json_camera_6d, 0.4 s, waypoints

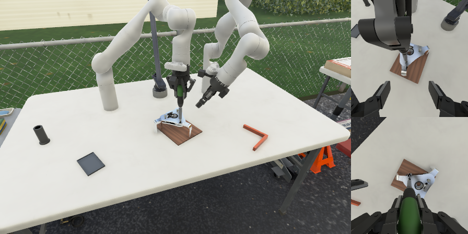R 23 -108 928, 0 81 58, -93 -22 31, 30. L 122 -75 912, -48 54 69, 46 -51 73, 76. Camera 679, 0 -82 -58
{"right": {"position": [0.023, -0.108, 0.928], "rotation": [-0.379, 0.537, -0.754, -0.926, -0.218, 0.309], "gripper": 0.030}, "left": {"position": [0.122, -0.075, 0.912], "rotation": [-0.747, -0.665, 0.002, 0.458, -0.512, 0.727], "gripper": 0.076}}

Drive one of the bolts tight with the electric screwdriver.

{"right": {"position": [0.022, -0.103, 0.933], "rotation": [-0.388, 0.533, -0.752, -0.922, -0.218, 0.321], "gripper": 0.014}, "left": {"position": [0.121, -0.075, 0.912], "rotation": [-0.747, -0.665, 0.002, 0.458, -0.512, 0.727], "gripper": 0.076}}
